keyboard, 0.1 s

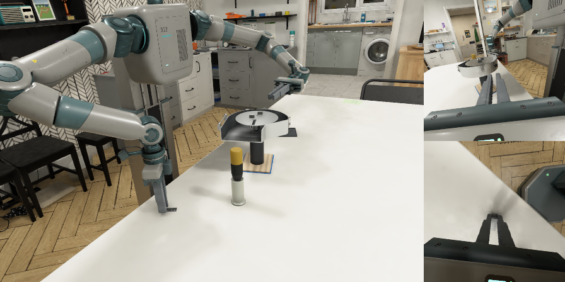R -195 547 729, 0 100 0, 4 0 100, 17. L 237 362 1214, -68 15 -72, -73 0 68, 10. Base. Camera 563, -3 42 91, 100 8 0

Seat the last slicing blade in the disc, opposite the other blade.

R> r1 x17 L> d1 w1 z22
